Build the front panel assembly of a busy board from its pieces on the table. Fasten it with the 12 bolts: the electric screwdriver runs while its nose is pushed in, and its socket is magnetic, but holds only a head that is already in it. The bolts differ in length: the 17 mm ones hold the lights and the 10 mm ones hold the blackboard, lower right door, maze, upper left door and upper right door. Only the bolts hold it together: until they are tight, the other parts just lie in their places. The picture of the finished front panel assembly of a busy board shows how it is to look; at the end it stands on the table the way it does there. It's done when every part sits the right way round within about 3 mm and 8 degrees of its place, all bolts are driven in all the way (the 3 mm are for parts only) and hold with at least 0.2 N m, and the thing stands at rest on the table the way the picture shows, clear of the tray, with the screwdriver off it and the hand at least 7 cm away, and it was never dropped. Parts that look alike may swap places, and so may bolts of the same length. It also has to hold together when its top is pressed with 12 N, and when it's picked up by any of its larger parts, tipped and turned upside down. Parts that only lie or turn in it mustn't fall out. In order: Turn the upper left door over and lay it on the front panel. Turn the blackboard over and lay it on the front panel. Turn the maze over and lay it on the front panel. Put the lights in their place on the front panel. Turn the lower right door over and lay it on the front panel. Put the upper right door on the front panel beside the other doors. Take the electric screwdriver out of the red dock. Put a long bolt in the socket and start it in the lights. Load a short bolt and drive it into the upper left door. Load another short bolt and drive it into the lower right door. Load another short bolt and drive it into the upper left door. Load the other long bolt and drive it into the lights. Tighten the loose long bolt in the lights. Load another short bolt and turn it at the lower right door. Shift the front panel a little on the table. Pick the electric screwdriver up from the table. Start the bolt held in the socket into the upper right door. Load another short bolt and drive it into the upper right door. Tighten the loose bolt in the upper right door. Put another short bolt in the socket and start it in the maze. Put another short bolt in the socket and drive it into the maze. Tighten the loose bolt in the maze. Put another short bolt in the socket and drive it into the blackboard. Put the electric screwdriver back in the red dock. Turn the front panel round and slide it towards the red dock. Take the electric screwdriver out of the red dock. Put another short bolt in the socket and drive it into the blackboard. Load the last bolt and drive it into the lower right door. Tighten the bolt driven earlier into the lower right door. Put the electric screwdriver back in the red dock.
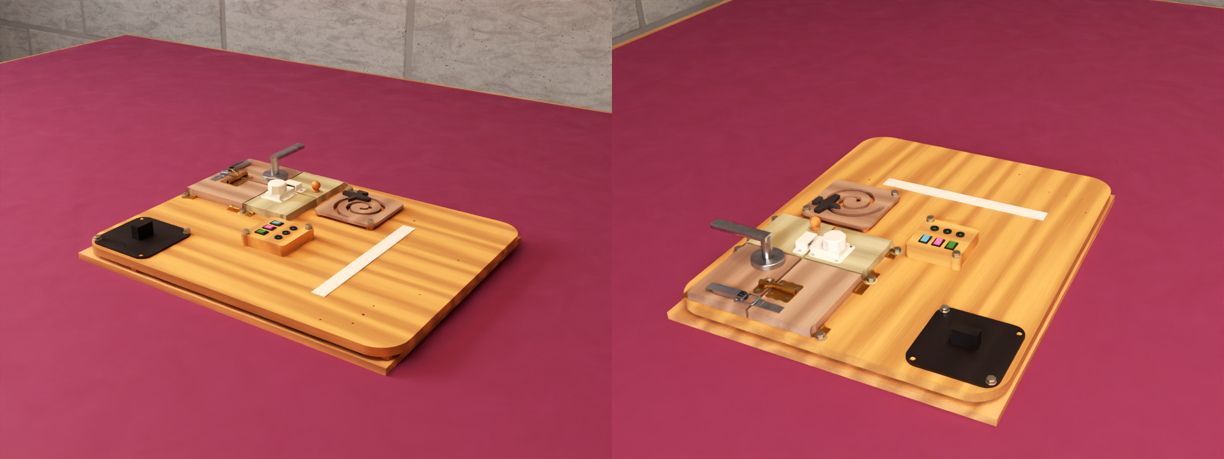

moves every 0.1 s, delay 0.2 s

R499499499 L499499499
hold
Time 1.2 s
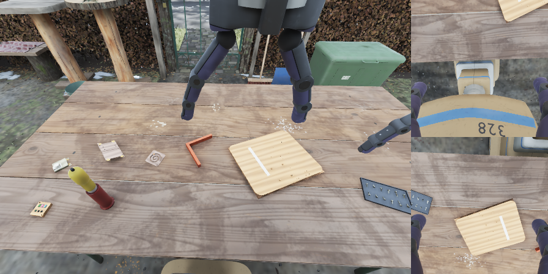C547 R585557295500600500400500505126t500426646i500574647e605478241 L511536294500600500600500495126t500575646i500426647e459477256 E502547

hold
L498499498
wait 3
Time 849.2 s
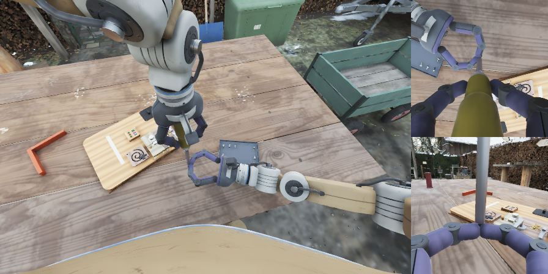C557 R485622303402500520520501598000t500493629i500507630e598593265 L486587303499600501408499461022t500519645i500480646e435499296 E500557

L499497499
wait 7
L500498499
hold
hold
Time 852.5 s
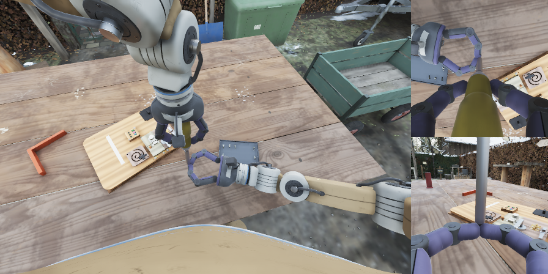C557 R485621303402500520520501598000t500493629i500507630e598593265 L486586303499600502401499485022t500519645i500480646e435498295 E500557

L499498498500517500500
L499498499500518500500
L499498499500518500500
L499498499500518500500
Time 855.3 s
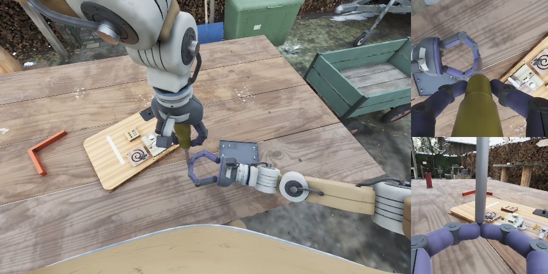C557 R485622303402500520520501598000t500493629i500507630e598593265 L486587303499600502401499511022t500519645i500480646e435497295 E500557

L499498498500482500500
L500498499500483500500
L500498499500483500500
L499498499500482500500
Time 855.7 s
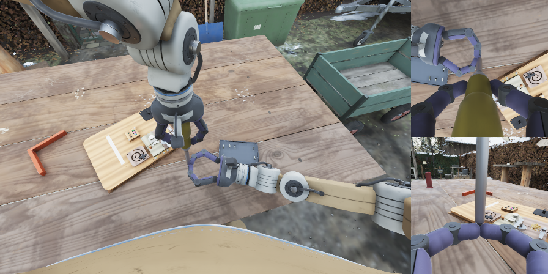C557 R485622303402500520520501598000t500493629i500507630e598593265 L485587303499600501401499487022t500519645i500480646e435497295 E500557

L499498499500484500500
hold
L499498498500498500500
hold
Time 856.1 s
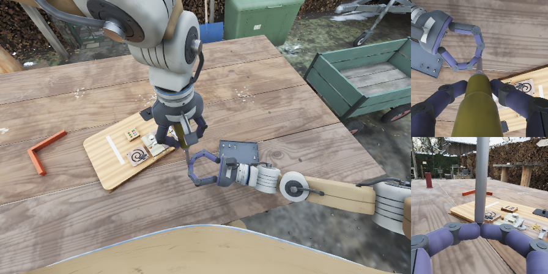C557 R485622303402500520520500598000t500493629i500507630e598593265 L486587303499600501407499462022t500519645i500480646e436499296 E500557

L499497499
hold
L499497499
hold
hold
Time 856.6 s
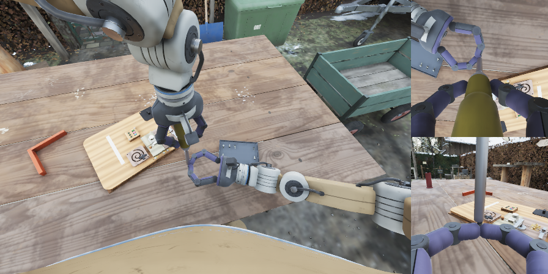C557 R485622303402500520520500598000t500493629i500507630e598593265 L485586303498600501408499461022t500519645i500480646e435499296 E500557

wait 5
L499497499
L499495499501501500500
L499494499501503500500
L500495500500508500500
L500496501500515500500
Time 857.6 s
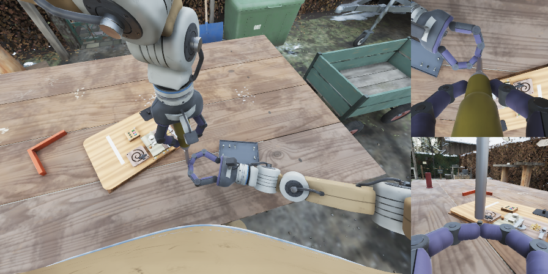C557 R485622303402500520520501598000t500493629i500507630e598593265 L485585303498600502408499462022t500519645i500480646e435498295 E500557

L500496502500522500500e499495497
L500497502500527499500
L500498502500527499500
L499499502500523500500
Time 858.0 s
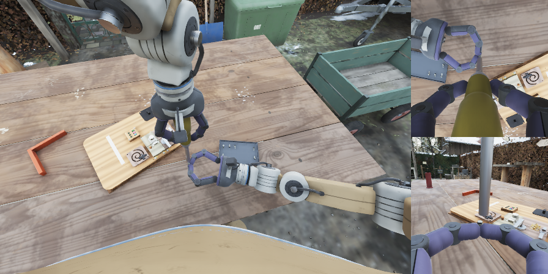C557 R485622303402500520520501598000t500493629i500507630e598593265 L486584304499600502401499487022t500519645i500480646e435497294 E500557

L500499501500517500500
L500499500500511500500
L499499500501505500500
hold
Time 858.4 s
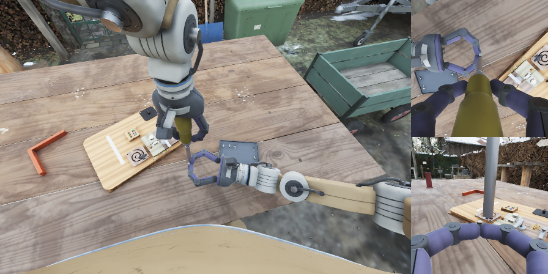C557 R485622303402500520520501598000t500493629i500507630e598593265 L486585305500600501401500516022t500519645i500480646e435496294 E500557

hold
hold
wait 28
L499498498500498500500
L499499497500492500500e501500500
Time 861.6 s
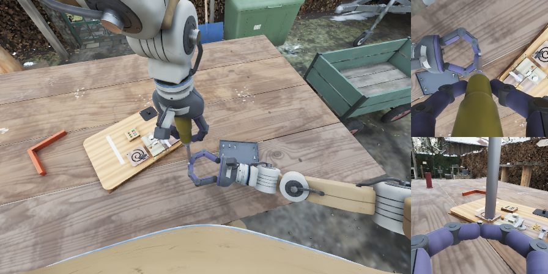C557 R485622303402500520520501598000t500493629i500507630e598593265 L486585305500600502402500520022t500519645i500480646e435496294 E500557

L499501495500486500500
L498501494500484500500
L498500494500484500500
L498499496500484500500
